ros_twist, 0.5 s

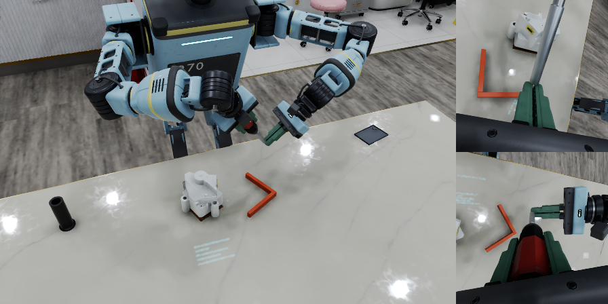R 505 2 321, -32 52 -79, -15 80 58, 33. L 452 99 191, -4 -72 -70, -95 -20 25, 2. Camera 1219 -309 910, -70 25 -67, 34 94 0

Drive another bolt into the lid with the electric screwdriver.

right_twist: {linear: {x: -0.002, y: 0.003, z: -0.002}, angular: {x: 0.00, y: 0.00, z: 0.00}}
right_gripper: {position: 0.020}
left_twist: {linear: {x: 0.000, y: 0.000, z: 0.000}, angular: {x: 0.00, y: 0.00, z: 0.00}}
left_gripper: {position: 0.000}
